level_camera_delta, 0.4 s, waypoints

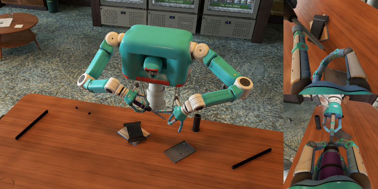R 30 973 1244, 85 47 -25, -50 55 -67, 27, tips 0 -18 123, 20 0 122, 0 22 122, -20 0 122. L 153 1045 1206, -62 76 19, 28 -1 96, 0, tips 0 5 110, 86 0 117, 0 -4 110, -85 0 117. Base. Camera 1156, 0 58 81, 100 -1 0

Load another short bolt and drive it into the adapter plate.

R498498500500500500485t499523486i464509471m496459466r539509467 L500500500500500500501t500497497i503500497m500505496r499500500 B500500500
